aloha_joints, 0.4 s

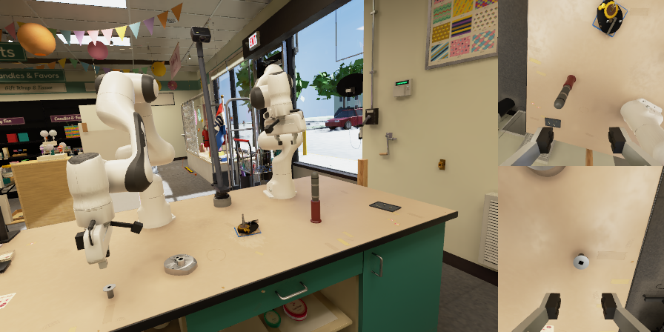R joints -5 17 -11 132 6 32 -111, 568 -510 881, 0 1 -100, 100 -1 0, 46. L joints 22 -31 7 145 -2 64 -45, 406 186 1119, 7 7 -100, -95 -29 -8, 62. Camera 1318 -375 1227, -91 38 -18, 40 91 -7
[0.378, -0.535, 0.114, 2.533, -0.040, 1.114, -0.783, 0.78, -0.090, 0.300, -0.192, 2.297, 0.112, 0.553, -1.936, 0.58]

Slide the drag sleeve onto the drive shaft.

[0.378, -0.535, 0.114, 2.533, -0.041, 1.114, -0.782, 0.78, -0.096, 0.326, -0.184, 2.295, 0.121, 0.529, -1.944, 0.58]
